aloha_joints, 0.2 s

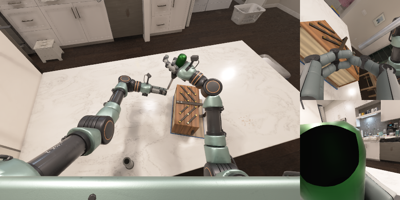R joints 9 1 106 78 -48 33, 608 -70 408, 67 73 13, 74 -66 -10, 0, tips 0 5 137, 12 -31 60, -12 -32 62. L joints 38 -10 37 73 -87 34, 558 -93 213, -13 -98 -16, -68 -3 73, 0, tips 0 5 128, 12 -5 129, -12 -5 130. Torso joints 796. Base. Head 0 56. Camera 126 0 785, 56 0 -83, 0 -100 0
[0.668, -0.173, 0.651, 1.280, -1.522, 0.599, 0.00, 0.000, 0.005, 0.128, 0.012, -0.005, 0.129, -0.012, -0.005, 0.130, 0.158, 0.013, 1.849, 1.361, -0.846, 0.569, 0.00, 0.000, 0.005, 0.137, 0.012, -0.031, 0.060, -0.012, -0.032, 0.062, 0.796, 0.000, 0.000, 0.000, 0.001, 0.977]

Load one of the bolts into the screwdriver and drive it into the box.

[0.667, -0.173, 0.653, 1.279, -1.522, 0.600, 0.00, 0.000, 0.005, 0.128, 0.012, -0.004, 0.129, -0.012, -0.004, 0.129, 0.151, 0.004, 1.863, 1.322, -0.839, 0.601, 0.00, 0.000, 0.018, 0.130, 0.012, 0.011, 0.020, -0.012, 0.010, 0.020, 0.796, 0.000, 0.000, 0.000, 0.001, 0.979]
